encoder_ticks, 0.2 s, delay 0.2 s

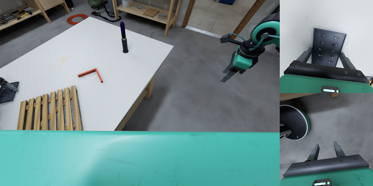R joints 122 75 -121 121 -83 86 -16, 462 -388 202, 0 -1 -100, 86 -50 0, 50. L joints 72 76 -94 47 -78 72 -14, 475 832 17, 0 0 -100, 29 -96 0, 96. Torso joints 578. Base. Camera 123 4 593, 52 0 -86, 1 -100 0
3434,2897,675,3426,1098,3030,1868,50,2867,2914,984,2584,1155,2865,1892,96,578,0,0,2048

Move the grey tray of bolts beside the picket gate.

3434,2898,675,3426,1097,3030,1866,50,2920,2951,1003,2662,1106,2915,1919,86,578,0,0,2048
